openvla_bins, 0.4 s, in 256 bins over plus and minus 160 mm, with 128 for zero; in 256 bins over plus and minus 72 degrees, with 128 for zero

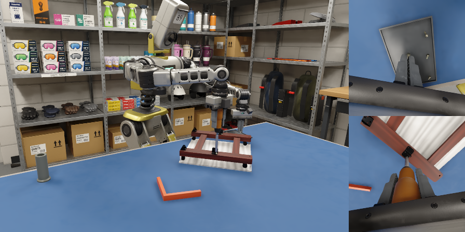R 180 34 1081, -1 96 27, 79 -15 59, 35. L 380 83 1514, -1 97 23, -100 0 -4, 2. Base. Camera 507, 1 -96 -26

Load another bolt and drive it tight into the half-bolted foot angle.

130 101 144 128 128 128 1 99 114 109 92 150 140 0 128 128 128
